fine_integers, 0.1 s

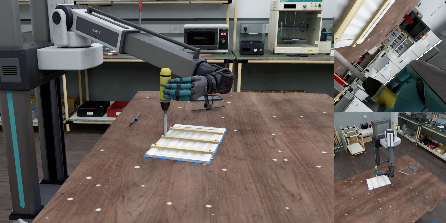R 520 -537 919, -99 -12 2, 12 -99 -4, 28, tips 15 22 122, 21 66 123, 4 65 123, -12 65 119, -28 61 108. Base. Camera 617 -1675 1165, -8 96 -26, 100 8 0
51997,-53715,91934,21489,1796,-22050,2829,1546,2221,12202,2101,6561,12319,415,6540,12299,-1226,6494,11938,-2780,6083,10795,0,0,0

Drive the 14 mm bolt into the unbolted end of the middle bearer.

52009,-53740,91832,21483,1886,-22126,1312,1757,6021,10602,2002,4361,11719,416,5338,11898,-1159,6069,11852,-2742,6146,10805,21,-24,-1
